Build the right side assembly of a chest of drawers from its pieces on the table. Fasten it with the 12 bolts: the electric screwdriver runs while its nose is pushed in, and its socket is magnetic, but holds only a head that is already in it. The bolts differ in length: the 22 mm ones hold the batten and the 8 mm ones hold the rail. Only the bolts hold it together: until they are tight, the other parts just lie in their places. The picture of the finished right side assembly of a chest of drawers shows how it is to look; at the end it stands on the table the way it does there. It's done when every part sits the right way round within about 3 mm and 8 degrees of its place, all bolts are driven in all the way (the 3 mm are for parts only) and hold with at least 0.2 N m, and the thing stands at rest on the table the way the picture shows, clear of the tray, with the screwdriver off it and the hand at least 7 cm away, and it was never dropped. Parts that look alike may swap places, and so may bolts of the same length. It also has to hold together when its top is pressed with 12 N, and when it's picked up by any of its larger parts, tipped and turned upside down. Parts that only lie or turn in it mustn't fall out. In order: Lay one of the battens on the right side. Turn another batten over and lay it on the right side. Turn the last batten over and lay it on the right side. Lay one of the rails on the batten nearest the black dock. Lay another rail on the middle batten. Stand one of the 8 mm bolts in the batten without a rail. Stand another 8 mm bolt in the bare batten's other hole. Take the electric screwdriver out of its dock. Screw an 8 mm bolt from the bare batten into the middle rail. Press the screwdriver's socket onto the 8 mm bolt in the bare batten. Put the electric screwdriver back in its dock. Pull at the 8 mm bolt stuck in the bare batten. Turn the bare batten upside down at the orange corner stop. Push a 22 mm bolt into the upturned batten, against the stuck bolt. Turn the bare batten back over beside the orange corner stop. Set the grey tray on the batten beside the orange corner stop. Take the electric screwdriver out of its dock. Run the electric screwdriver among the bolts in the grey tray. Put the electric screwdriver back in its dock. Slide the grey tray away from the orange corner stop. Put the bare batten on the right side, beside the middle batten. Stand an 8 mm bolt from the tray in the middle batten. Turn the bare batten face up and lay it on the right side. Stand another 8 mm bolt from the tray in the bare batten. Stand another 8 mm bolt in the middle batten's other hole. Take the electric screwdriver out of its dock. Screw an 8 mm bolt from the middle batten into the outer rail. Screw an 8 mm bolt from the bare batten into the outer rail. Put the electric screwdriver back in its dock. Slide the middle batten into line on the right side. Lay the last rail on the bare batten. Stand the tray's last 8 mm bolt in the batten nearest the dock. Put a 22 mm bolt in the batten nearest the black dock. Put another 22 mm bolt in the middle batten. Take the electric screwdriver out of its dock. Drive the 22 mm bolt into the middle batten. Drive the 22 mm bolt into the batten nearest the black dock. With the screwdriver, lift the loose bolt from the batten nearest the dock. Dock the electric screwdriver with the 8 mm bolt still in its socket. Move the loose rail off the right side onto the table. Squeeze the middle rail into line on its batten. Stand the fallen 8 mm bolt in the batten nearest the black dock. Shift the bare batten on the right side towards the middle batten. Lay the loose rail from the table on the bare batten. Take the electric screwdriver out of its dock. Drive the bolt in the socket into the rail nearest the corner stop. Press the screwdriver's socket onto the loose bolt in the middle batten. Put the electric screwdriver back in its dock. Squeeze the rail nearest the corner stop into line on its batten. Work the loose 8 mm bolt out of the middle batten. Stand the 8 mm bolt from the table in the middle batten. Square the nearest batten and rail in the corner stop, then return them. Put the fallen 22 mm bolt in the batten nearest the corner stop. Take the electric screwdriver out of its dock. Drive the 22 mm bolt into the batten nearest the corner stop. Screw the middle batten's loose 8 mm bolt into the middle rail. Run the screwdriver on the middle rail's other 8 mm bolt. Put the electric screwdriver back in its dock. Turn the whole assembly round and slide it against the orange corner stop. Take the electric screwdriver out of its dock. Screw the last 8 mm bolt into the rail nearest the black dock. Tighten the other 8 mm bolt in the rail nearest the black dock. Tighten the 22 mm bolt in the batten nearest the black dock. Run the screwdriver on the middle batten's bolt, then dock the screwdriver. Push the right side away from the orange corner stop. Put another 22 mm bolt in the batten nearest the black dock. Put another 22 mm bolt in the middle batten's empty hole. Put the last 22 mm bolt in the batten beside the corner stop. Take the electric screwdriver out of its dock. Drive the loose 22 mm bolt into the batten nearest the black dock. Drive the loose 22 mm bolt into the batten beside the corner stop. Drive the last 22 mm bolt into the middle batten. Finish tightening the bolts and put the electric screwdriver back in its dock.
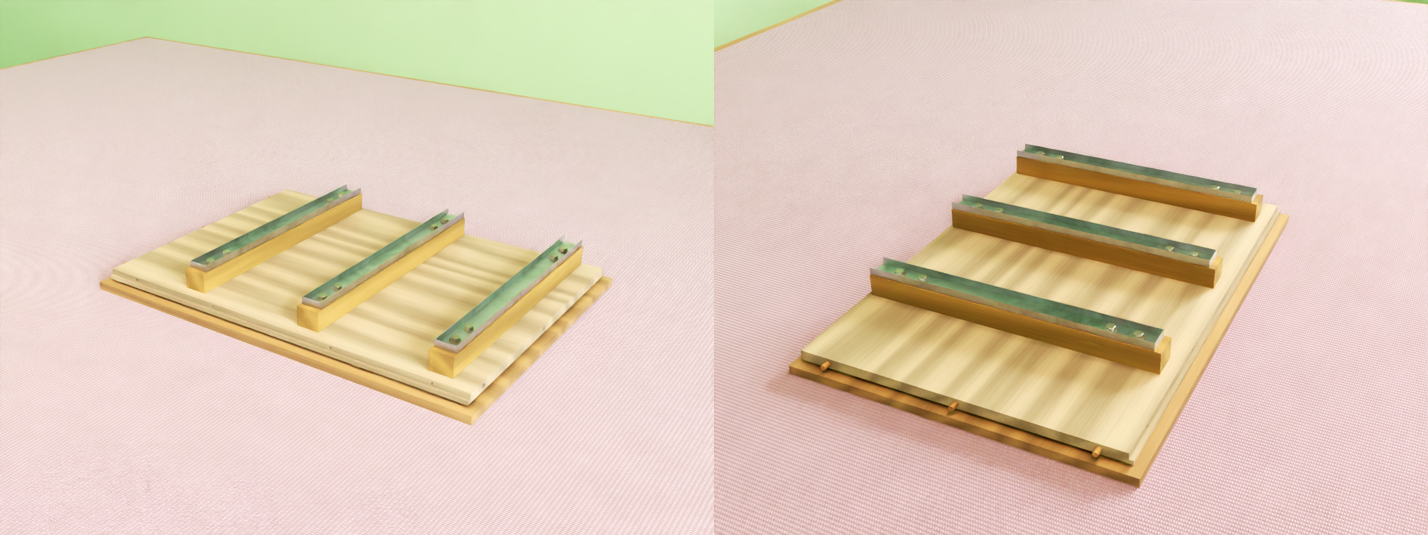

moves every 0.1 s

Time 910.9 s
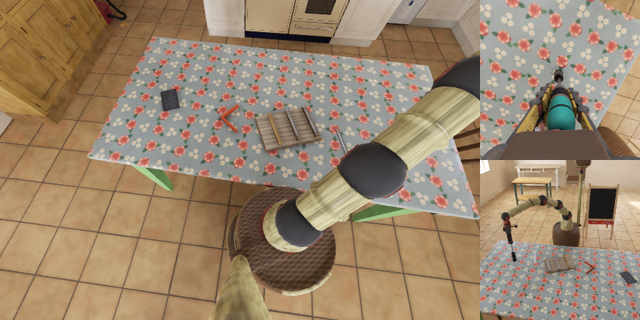C566 R691651378503600498523498403034e606565315

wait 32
R499499499
R499502499
R499506499
R499511499
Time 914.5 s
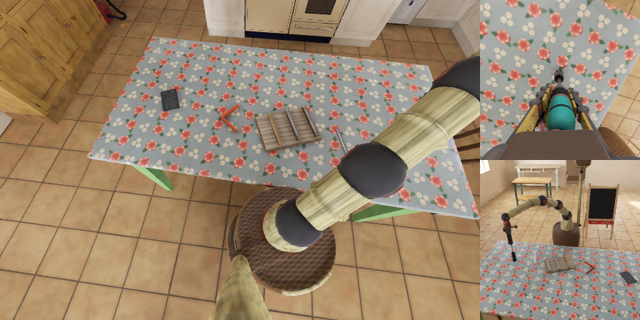C566 R691653378502600498523498403034e607566315

R498517498
R498522498
R499524498
R499525498
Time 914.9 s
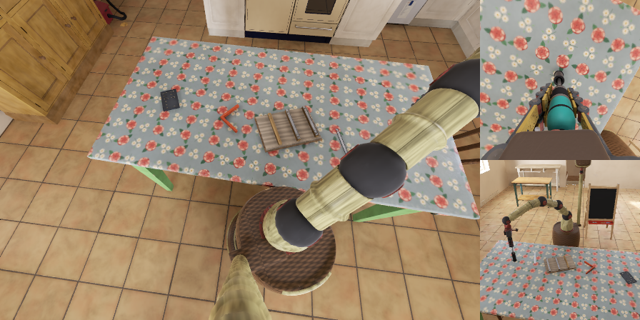C566 R691662378502600498523498403034e608569316

R499525498
R500522499
R500519499
R499516499
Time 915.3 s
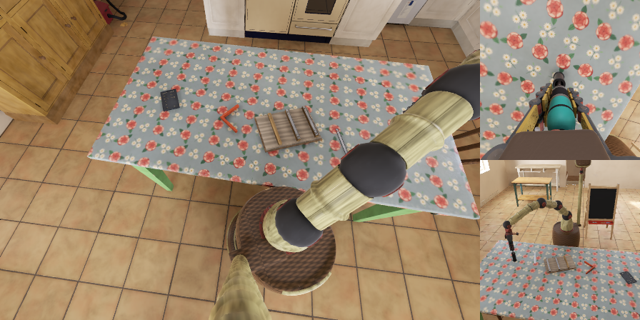C566 R691674378502600498523498403034e610572317

R499512499
R499510498
R499508498
R499507498
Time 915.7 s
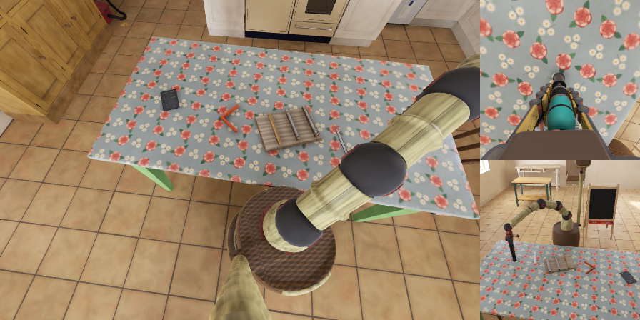C566 R691679378502600498523498403034e610574318

R499505499
R499503499
R499501499
R499499499
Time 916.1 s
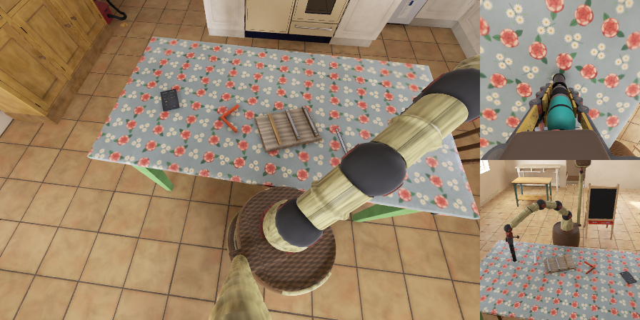C566 R691682378502600498523498403034e611576318

R499499499
R499498498
hold
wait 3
R499499498500500500518
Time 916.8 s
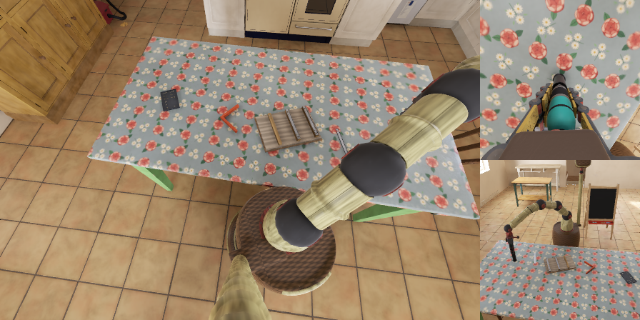C566 R691683378503600499523498403034e611576318

hold
hold
hold
hold
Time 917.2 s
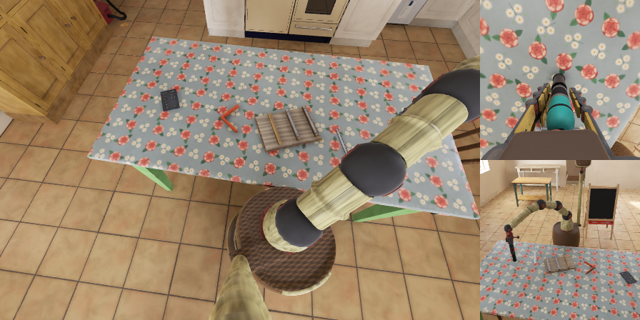C566 R691683378503600498523498403048e611576319

hold
hold
R499494499
R499489499
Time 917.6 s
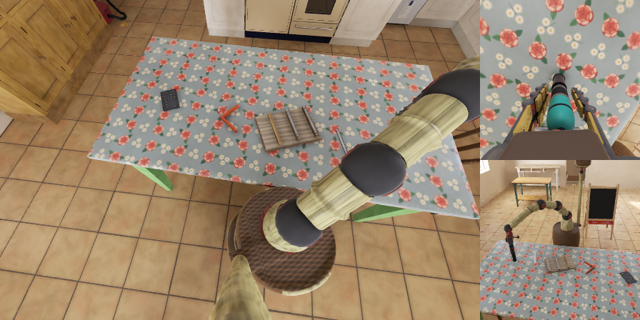C566 R691682378503600498523498403052e611576318

R499481499500500500500
R499474499
R499465499
R500459499
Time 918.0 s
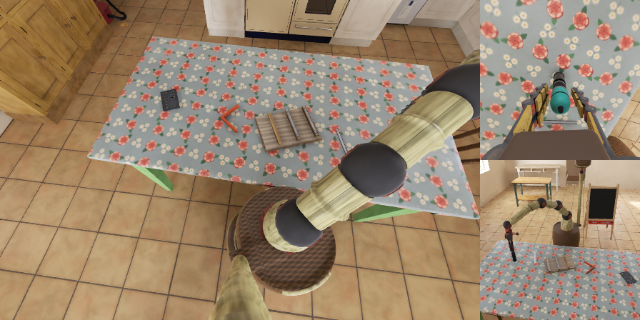C566 R691670378503600498523498403052e609572317

R500455499
R499456498
R499460498
R499467498
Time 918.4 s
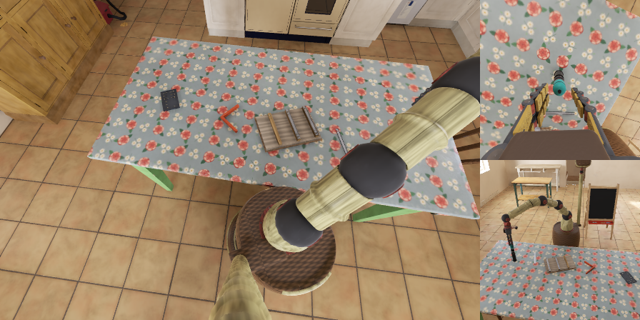C566 R691653378503600498523498403052e607566315

R500476499
R499484498
R499492498
R499495498
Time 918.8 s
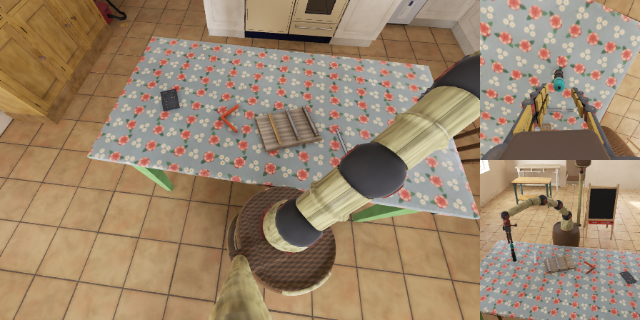C566 R691648378503600498523498403052e607565315

hold
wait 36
R498498499500500500460
R494495500500498500460
R487492501500496500460
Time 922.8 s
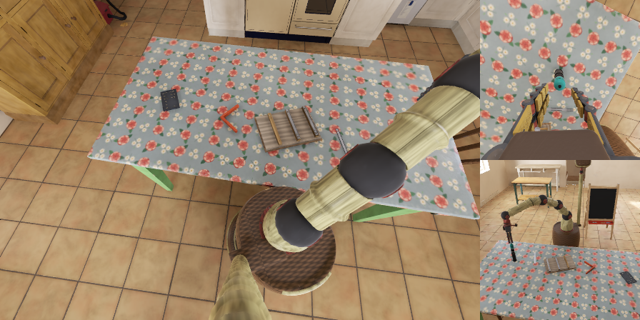C566 R689647378502600498525497403052e606565315

R477487503500493500500
R469482505500491500500
R461478508501488500464
R455477510501486500500
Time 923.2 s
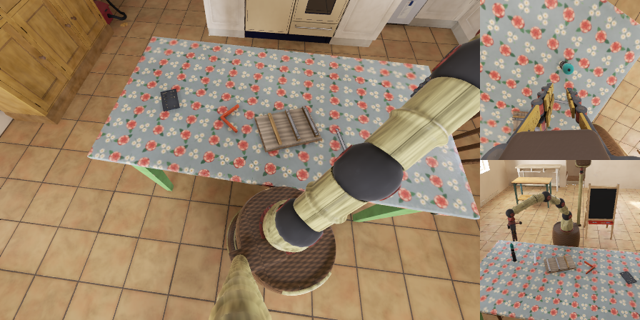C566 R675640381503600499540498408024e597556313

R452481509500485500500
R450488509500484500500
R450498509500484501500
R451505509500485501500
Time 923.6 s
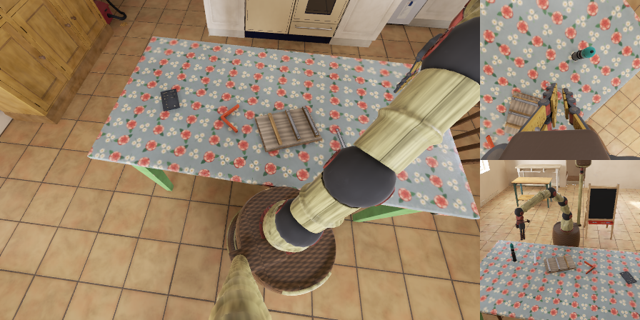C566 R655637386504600500560497420011e584547310

R452515508500485501500
R452520507500485501500
R451523506500484501500
R450522507501484501500
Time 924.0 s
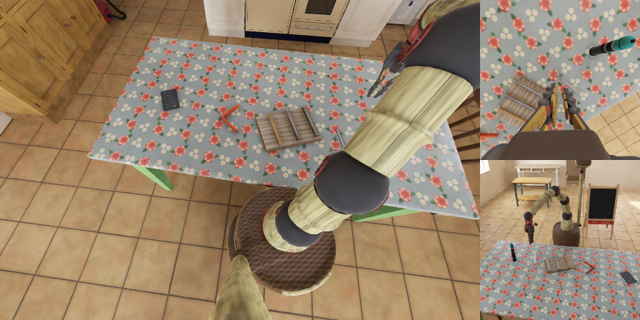C566 R637645389504600500574497433011e575544309

R450522509501485501500
R451522510501485501500
R452524509501485500500
R452525508500485500500
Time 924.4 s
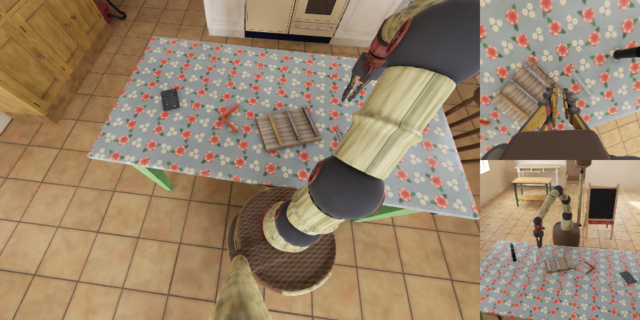C566 R614657394504600502589497454011e567543309

R450525508500484501500
R449525509501484501500
R450524508501485501500
R451524506501485501500
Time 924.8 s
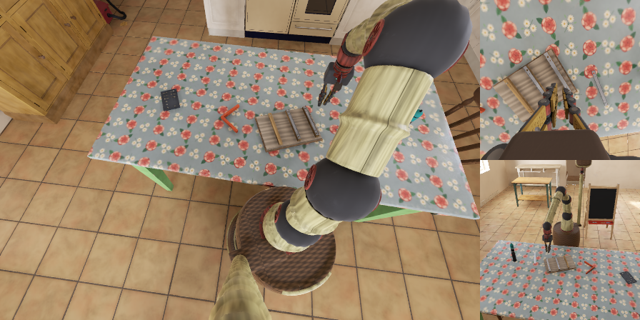C566 R595667398503600502596498473011e560544312

R452524507501484501500
R452525506501484501500
R452524507501485501500
R451524507500485501500
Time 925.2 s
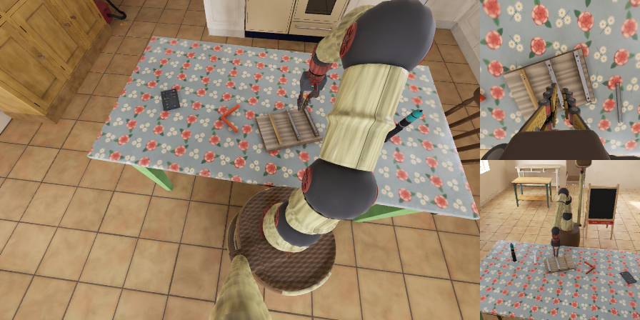C566 R572680402502600504600498499011e554547317

R452524508500485501500
R453523509501485501500
R454523509501485501500
R456523508501486501500
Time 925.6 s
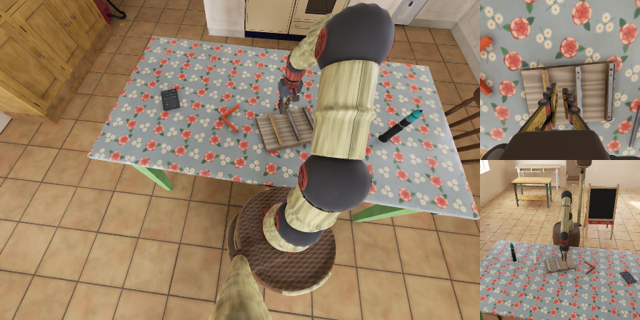C566 R552691406501600504598498521011e547551324

R464523508501489501500
R473522507501492501500
R484519504501495501500
R493515500500497501500
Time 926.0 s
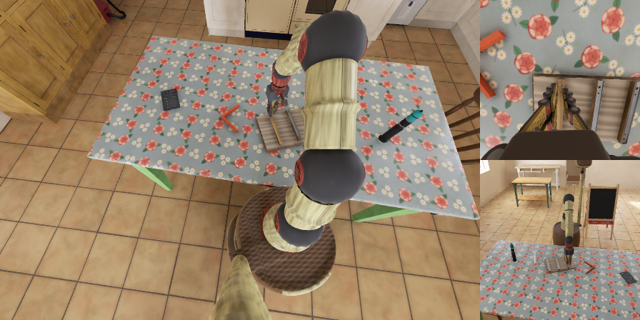C566 R542700408500600504595498532011e542557330

R499510499
R500506499
R500502499
R500500499
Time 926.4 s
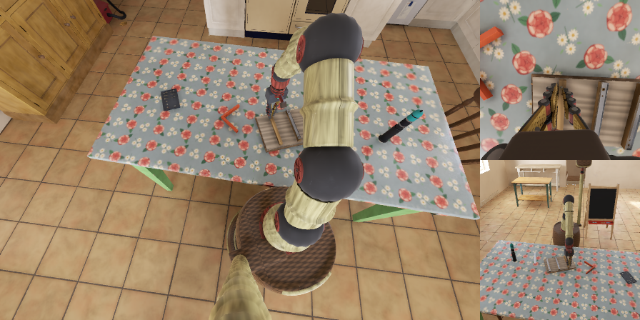C566 R542703408500600504595499532011e542559332

hold
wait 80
R500499499
R500500499
R501500499
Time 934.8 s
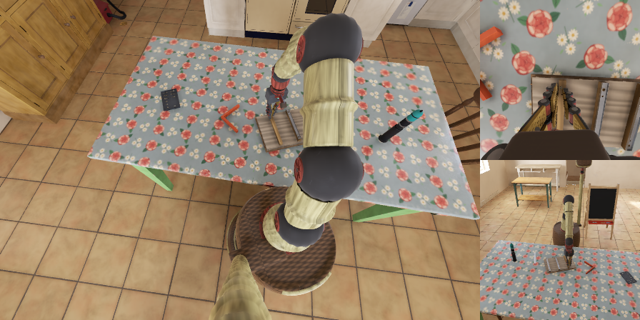C566 R542704408500600504595499532011e542559332

R501500499501501500500
R501501499
R501502499500501500500
R500502499
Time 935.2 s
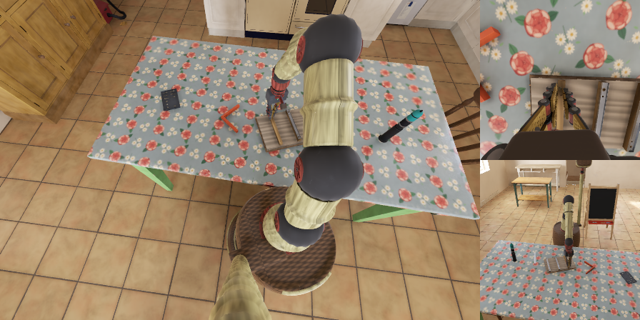C566 R542705408500600504595499531011e542560332

R500501499
R500500499
R500500499
hold
